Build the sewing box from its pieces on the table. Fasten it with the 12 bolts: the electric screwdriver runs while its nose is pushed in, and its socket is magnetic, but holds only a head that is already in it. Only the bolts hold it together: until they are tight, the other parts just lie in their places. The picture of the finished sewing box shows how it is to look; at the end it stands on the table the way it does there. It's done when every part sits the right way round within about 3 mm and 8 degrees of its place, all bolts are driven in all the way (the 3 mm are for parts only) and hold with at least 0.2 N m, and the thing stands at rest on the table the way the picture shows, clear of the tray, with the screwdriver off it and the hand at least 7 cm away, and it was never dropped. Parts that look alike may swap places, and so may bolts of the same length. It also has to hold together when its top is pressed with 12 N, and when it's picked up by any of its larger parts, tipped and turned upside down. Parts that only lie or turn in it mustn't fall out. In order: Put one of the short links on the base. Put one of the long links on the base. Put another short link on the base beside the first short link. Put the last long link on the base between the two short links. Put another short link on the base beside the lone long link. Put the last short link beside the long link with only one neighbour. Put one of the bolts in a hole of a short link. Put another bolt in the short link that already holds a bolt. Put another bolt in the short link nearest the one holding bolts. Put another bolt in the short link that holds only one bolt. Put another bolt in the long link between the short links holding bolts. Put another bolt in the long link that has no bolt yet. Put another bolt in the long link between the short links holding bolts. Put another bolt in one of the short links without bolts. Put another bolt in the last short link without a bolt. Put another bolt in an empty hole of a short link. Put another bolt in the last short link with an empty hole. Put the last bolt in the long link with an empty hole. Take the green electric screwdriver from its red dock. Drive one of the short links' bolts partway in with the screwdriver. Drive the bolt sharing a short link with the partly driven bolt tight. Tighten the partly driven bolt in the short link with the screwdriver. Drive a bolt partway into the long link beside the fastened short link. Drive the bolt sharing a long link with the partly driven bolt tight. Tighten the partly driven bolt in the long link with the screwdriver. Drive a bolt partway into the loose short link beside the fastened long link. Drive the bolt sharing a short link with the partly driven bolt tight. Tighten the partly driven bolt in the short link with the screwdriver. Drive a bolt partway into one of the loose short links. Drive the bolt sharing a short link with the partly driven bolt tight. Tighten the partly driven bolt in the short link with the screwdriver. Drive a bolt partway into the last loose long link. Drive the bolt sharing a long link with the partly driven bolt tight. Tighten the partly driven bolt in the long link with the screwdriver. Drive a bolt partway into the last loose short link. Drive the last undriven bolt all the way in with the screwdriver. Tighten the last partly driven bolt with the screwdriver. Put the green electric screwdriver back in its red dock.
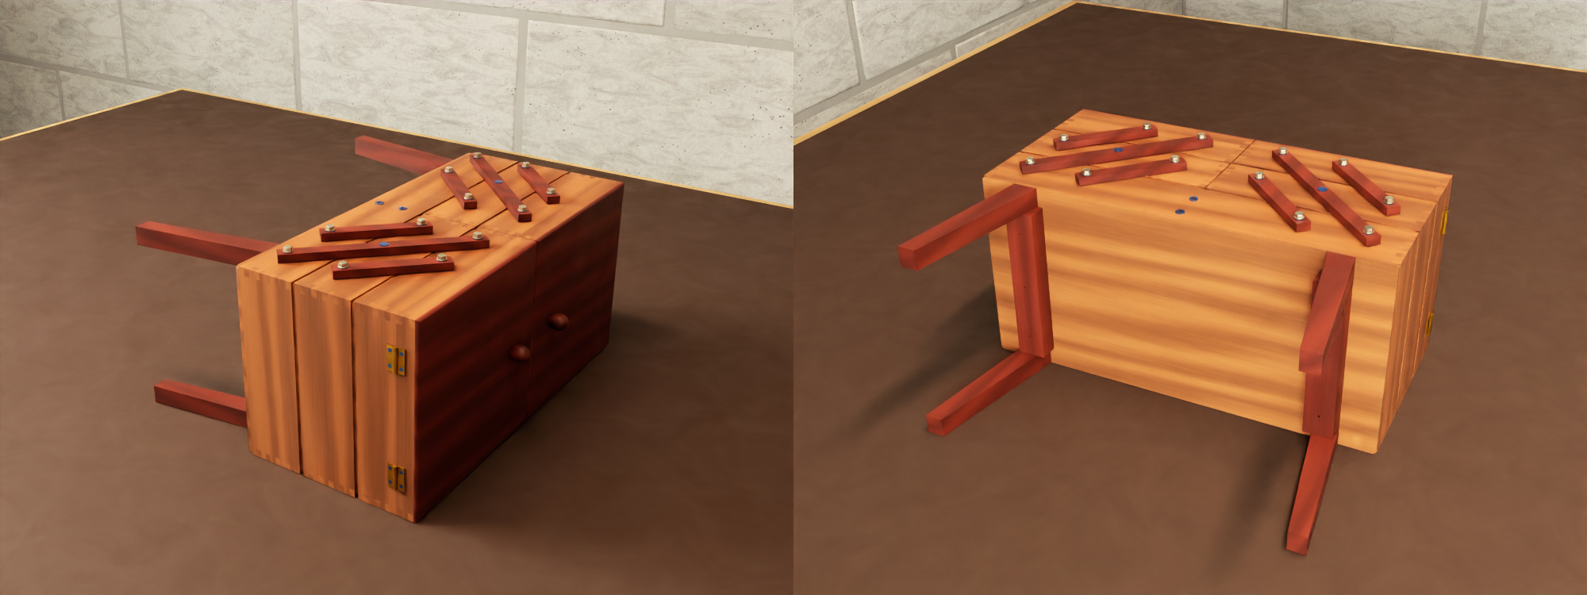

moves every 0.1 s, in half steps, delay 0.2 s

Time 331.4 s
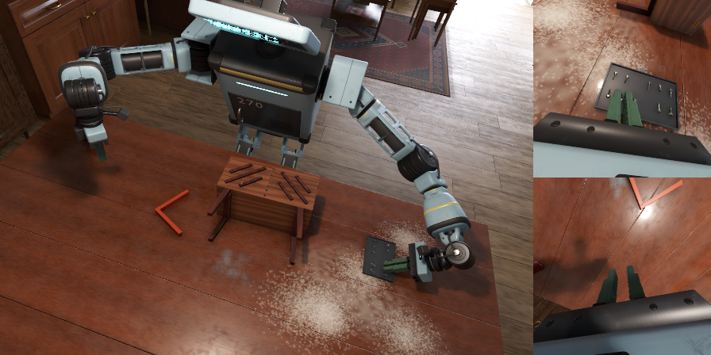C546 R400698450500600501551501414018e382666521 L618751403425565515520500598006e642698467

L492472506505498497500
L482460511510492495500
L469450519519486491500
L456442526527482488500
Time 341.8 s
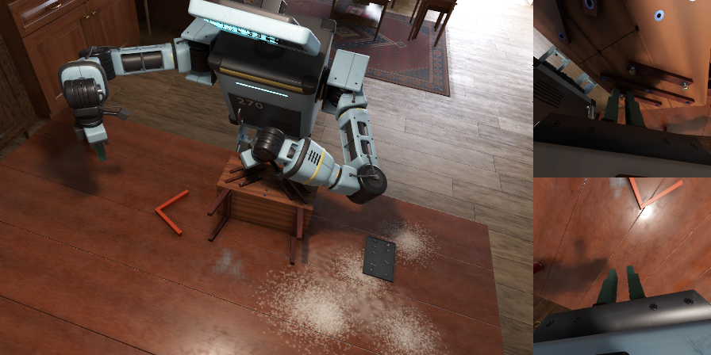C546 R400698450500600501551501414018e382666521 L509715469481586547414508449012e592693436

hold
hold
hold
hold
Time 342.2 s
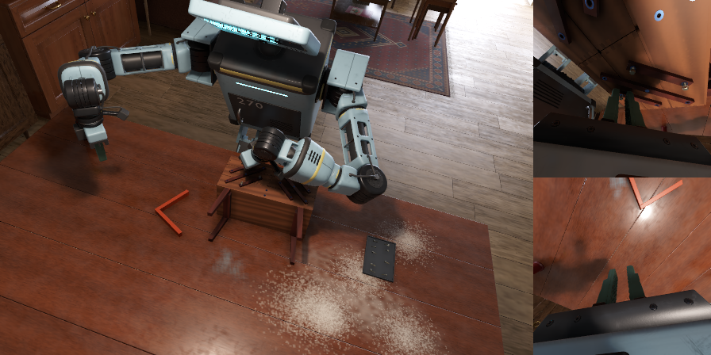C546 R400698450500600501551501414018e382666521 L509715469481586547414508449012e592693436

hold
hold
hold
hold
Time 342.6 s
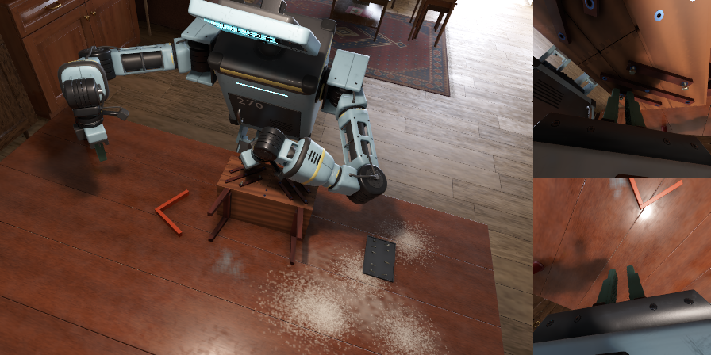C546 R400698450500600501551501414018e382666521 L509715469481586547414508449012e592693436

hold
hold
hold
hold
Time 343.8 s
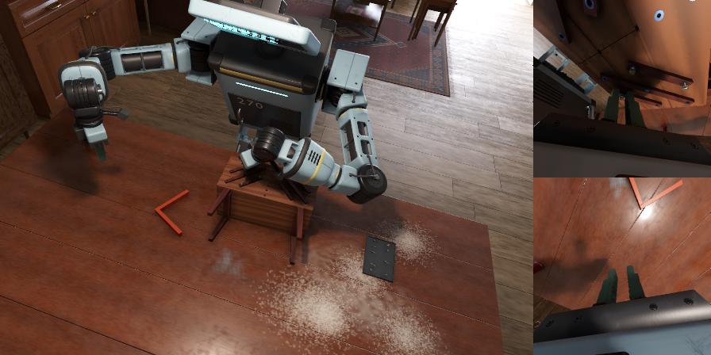C546 R400698450500600501551501414018e382666521 L509715469481586547414508449012e592693436

hold
hold
hold
hold
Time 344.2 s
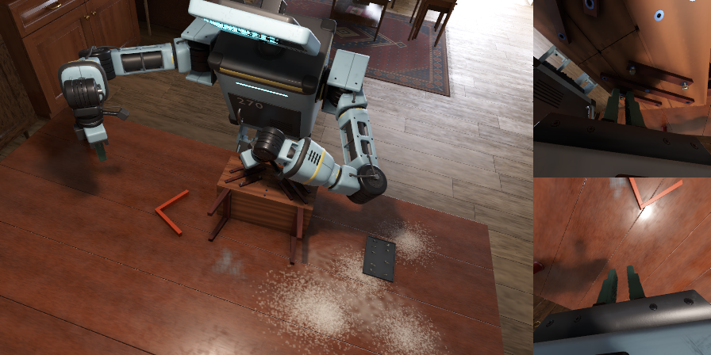C546 R400698450500600501551501414018e382666521 L509715469481586547414508449012e592693436

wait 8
L500498500
L500494500
L500486500
L503476499499504504500
L508470494498508508508
L522468484494512513500
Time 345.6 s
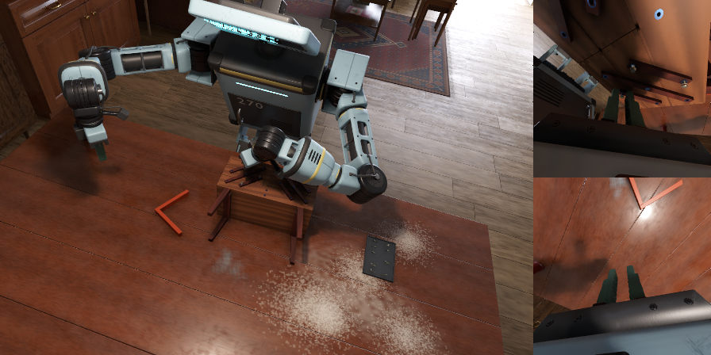C546 R400698450500600501551501414018e382666521 L509713469481586547414508449012e591693436

L538470474492520518500
L553480464488526525500
L566490456485530529500
L575496450484534531500
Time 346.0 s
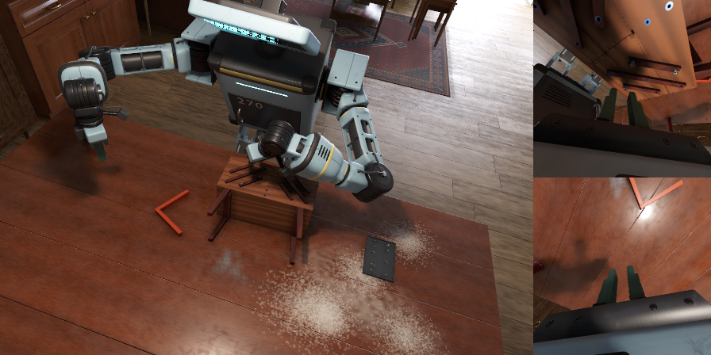C546 R400698450500600501551501414018e382666521 L513706466477586545409498458020e597690436

L579498450482534530500
L580500448480534529500
L580500446480534529500
L583500444478534529500
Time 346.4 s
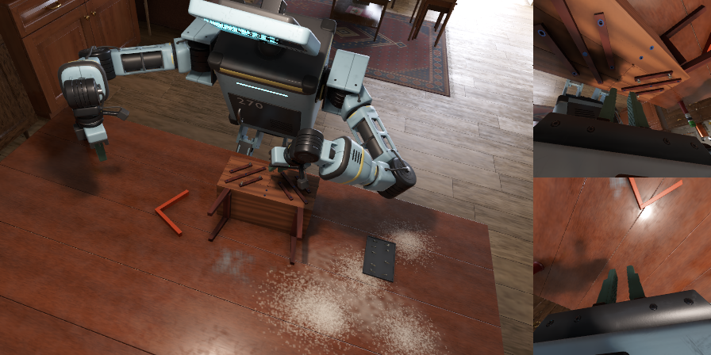C546 R400698450500600501551501414018e382666521 L529705456468585541405473483020e616690443

L583500444478534531500
L580500446476534528500
L580500448474534528500
L578502447473534527500
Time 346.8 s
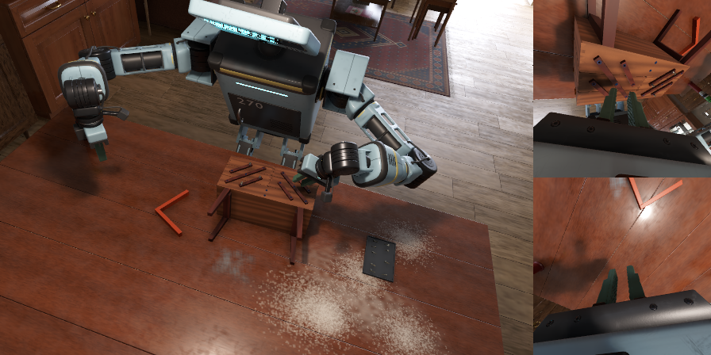C546 R400698450500600501551500414018e382666521 L547705444459583537413452512020e634689454

L576504445473532527500
L574508446473532525500
L573516448471532524500
L572528452469530524500
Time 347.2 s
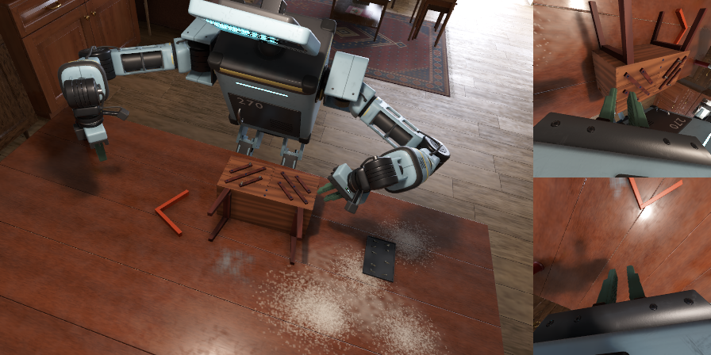C546 R400698450500600501551500414018e382666521 L564705432451581532431441542020e645685464

L569540455469530524500
L568550459469530524500
L566556458467530523500
L565556455466528523500
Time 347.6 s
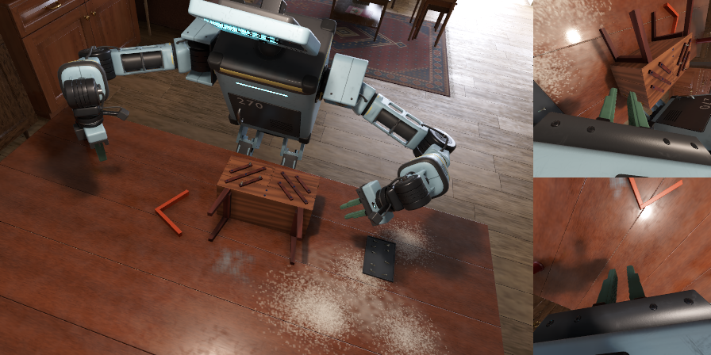C546 R400698450500600501551500414018e382666521 L580711421443577528455442568020e650683471

L565556454464528522500
L565556454462528520500
L565556455462528520500
L565556455462528520500
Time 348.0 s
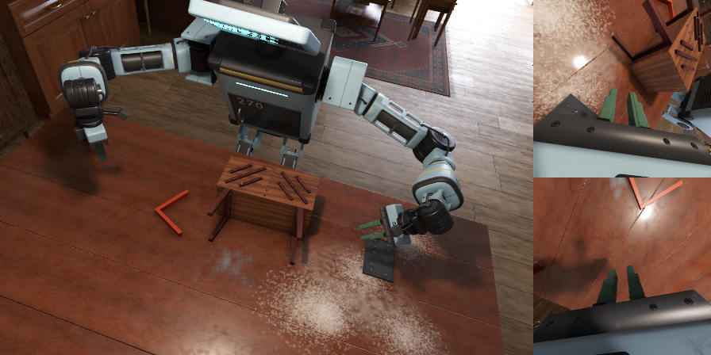C546 R400698450500600501551501414018e382666521 L595723412435573522481456588020e651686474

L565558455463526518500
L557556459465524516500
L546554466471520512500
L531546476479514508500
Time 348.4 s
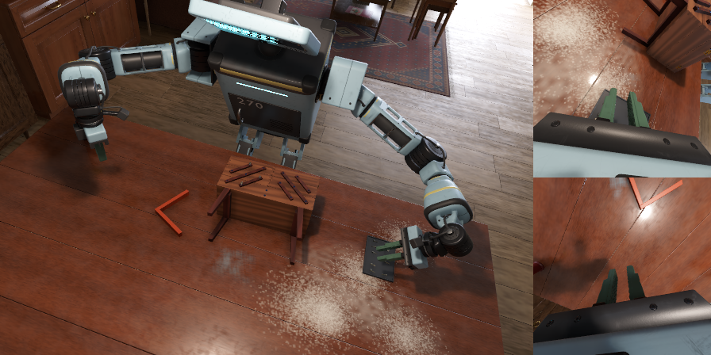C546 R400698450500600501551501414018e382666521 L609735402428568517505481598020e646693470

L516536484486508504500
L507524492493504502500
L501514496
hold
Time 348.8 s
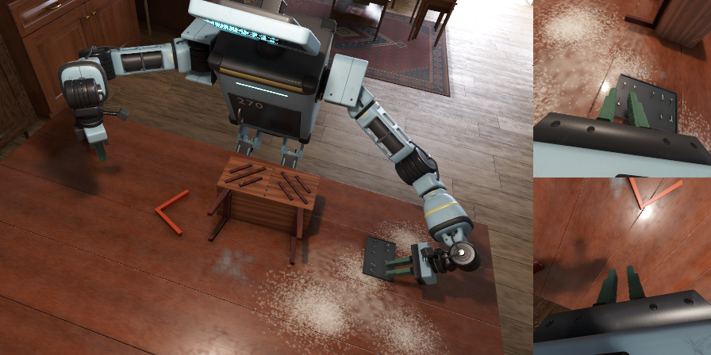C546 R400698450500600501551501414018e382666521 L617745397425565514517498599020e638698463

L500502500
hold
hold
hold
hold
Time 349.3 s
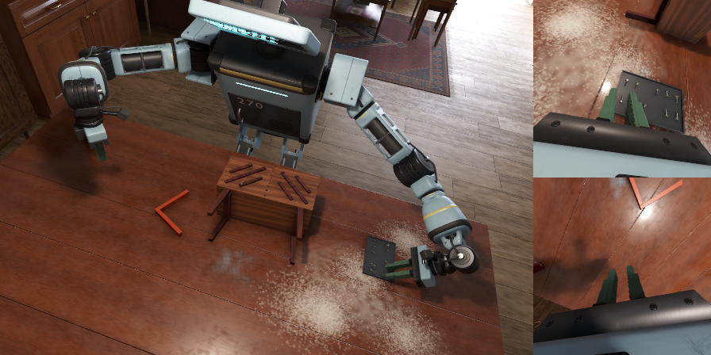C546 R400698450500600501551501414018e382666521 L617747397425565514517499598020e637698462

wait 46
L500502500500500500490
L499510502500502500500
L501514504500504500500
L501514504
L501510504
L502506507
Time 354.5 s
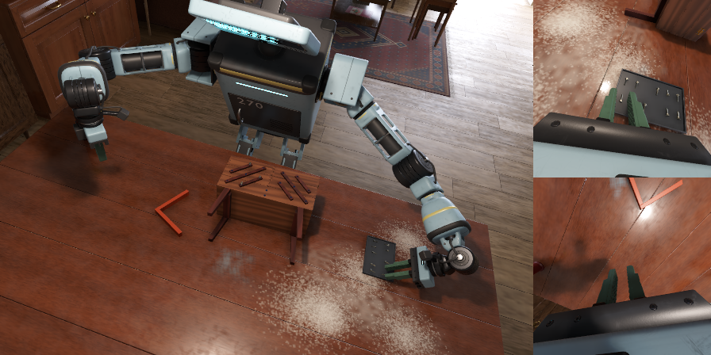C546 R400698450500600501551501414018e382666521 L617749397425564515519499598020e636699461

L502502507
hold
L499502502
L500506500
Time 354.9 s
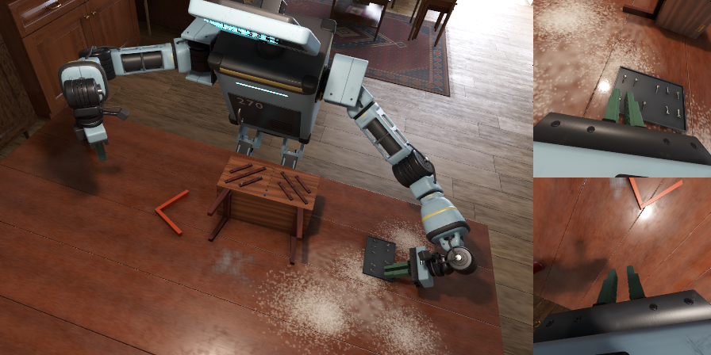C546 R400698450500600501551501414018e382666521 L617750398425565515519499598010e637699462

L500508500
hold
hold
L500502500500500500490
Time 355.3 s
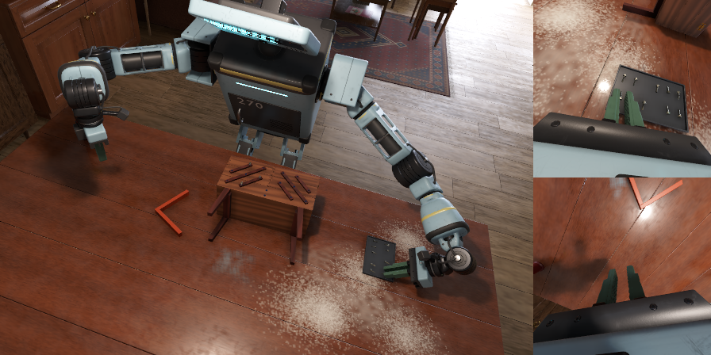C546 R400698450500600501551501414018e382666521 L617751399425565515519499598010e637700462

hold
hold
hold
hold
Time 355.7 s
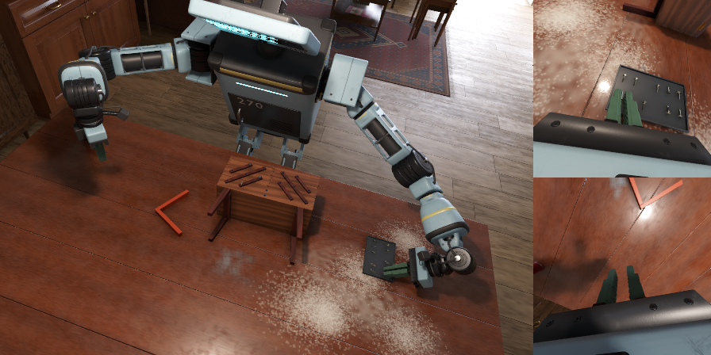C546 R400698450500600501551501414018e382666521 L617751398425564515519499598006e637700462

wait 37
L497496501
L497488501
L492474504503498497500
L484462510510494495500
L472450516517488493500
L457440524524484491500
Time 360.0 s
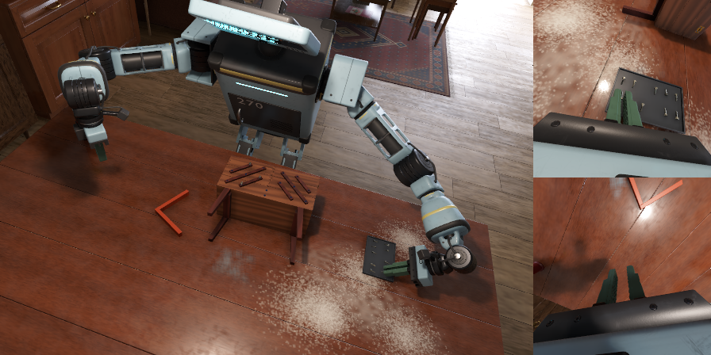C546 R400698450500600501551501414018e382666521 L616748399426565515519498598006e639699464

L442436530530478486500
L433434533535474484500
L430434535536474484500
L430436535535474484500
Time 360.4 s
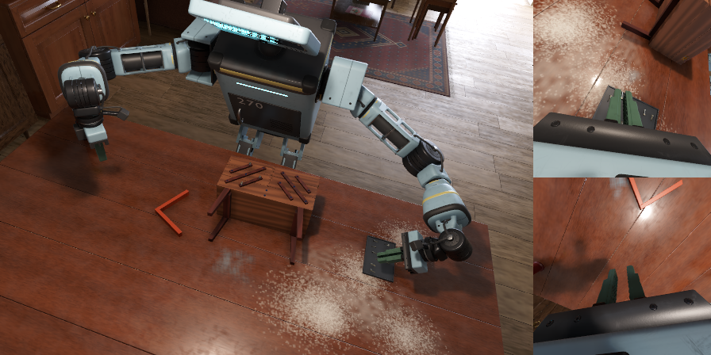C546 R400698450500600501551501414018e382666521 L607736404429569518506481598006e646694471

L430436535535472482500
L432436535535470482500
L432438535533470481500
L432440537531472481500
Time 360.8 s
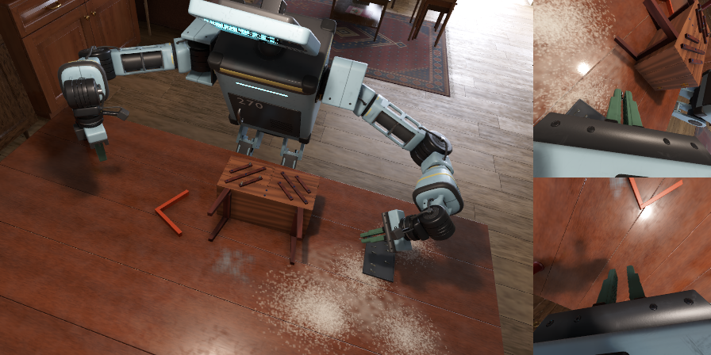C546 R400698450500600501551501414018e382666521 L592722411435573522482457588006e650687473

L430446536531472481500
L426456535529472480500
L423468537530470478500
L420480540530468478500
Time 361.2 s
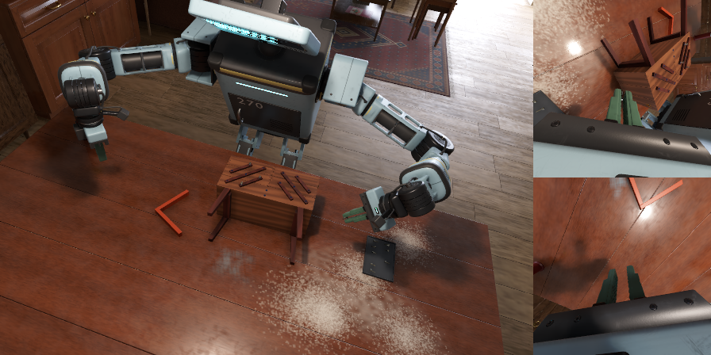C546 R400698450500600501551501414018e382666521 L577710419441577526457443570006e648685469

L414488546528468477500
L411494549528468477500
L411498547528468477500
L412500546527468475500
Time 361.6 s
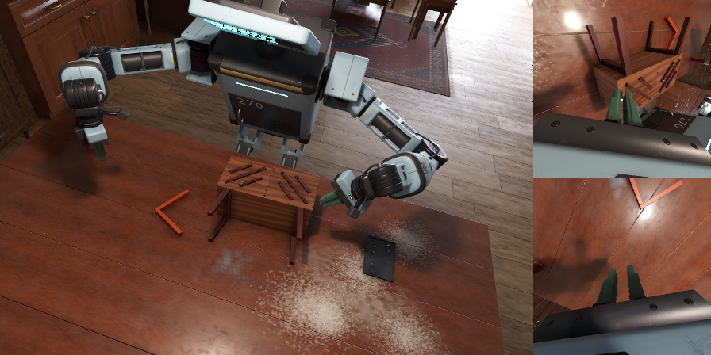C546 R400698450500600501551501414018e382666521 L559705428448580530433440544006e641688461

L410502545525466474500
L408502546525466474500
L408500546523466474500
L410498547521466473500
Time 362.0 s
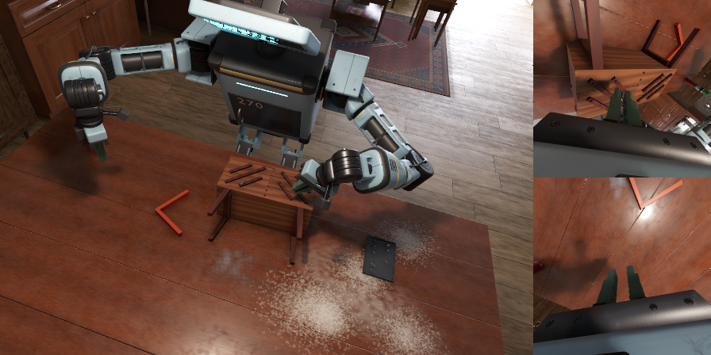C546 R400698450500600501551501414018e382666521 L540705438455583534415449514006e628691450

L411498547521464473500
L412500546521464473500
L410500545521466475500
L413502544519466474500
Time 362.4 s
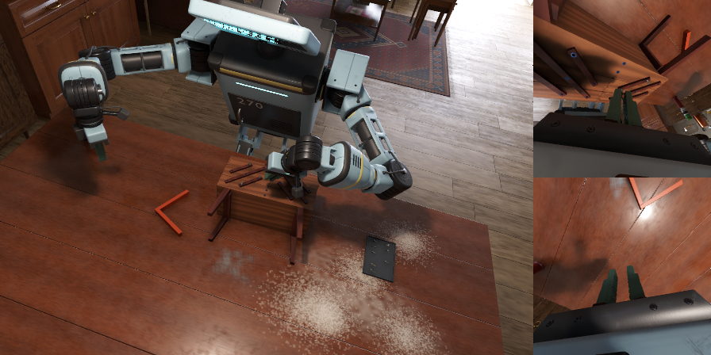C546 R400698450500600501551501414018e382666521 L520705448463585537407467484006e608692440

L422506540516470476500
L437512533512476481500
L457518522508482488500
L475520513504488493500
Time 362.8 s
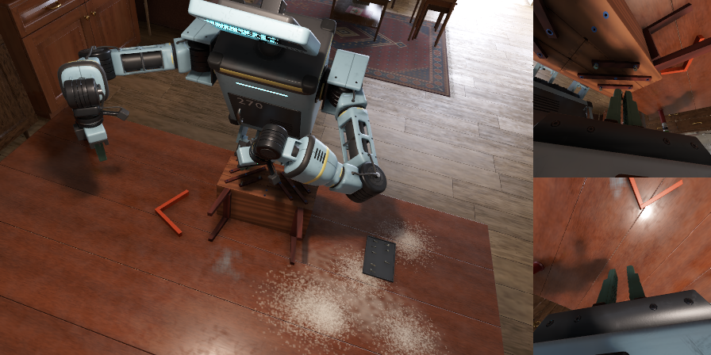C546 R400698450500600501551501414018e382666521 L501705458470586541410489458006e588690435

L488516505
L496512501501500498500
hold
L500502500500500500500
